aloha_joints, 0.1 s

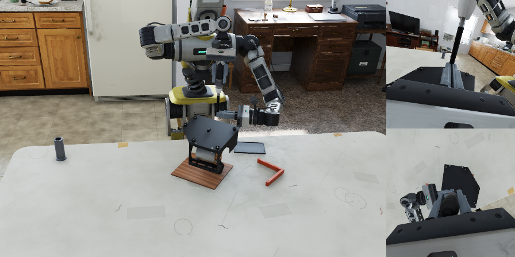R joints 117 12 -85 86 -84 102 -90, 460 -16 422, 33 -9 -94, -29 -96 -1, 30. L joints 43 18 -33 74 -57 82 -76, 457 -5 271, -30 -95 -1, -95 30 -1, 3. Torso joints 423. Base. Camera 1886 -377 1037, -85 16 -49, 17 99 3
[0.755, 0.316, -0.582, 1.292, -0.991, 1.439, -1.331, 0.02, 2.041, 0.216, -1.487, 1.494, -1.470, 1.779, -1.574, 0.27, 0.423, 0.000, 0.000, 0.000]

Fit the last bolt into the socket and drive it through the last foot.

[0.752, 0.315, -0.580, 1.289, -0.988, 1.439, -1.335, 0.16, 2.037, 0.211, -1.493, 1.492, -1.470, 1.780, -1.566, 0.00, 0.423, 0.000, 0.000, 0.000]
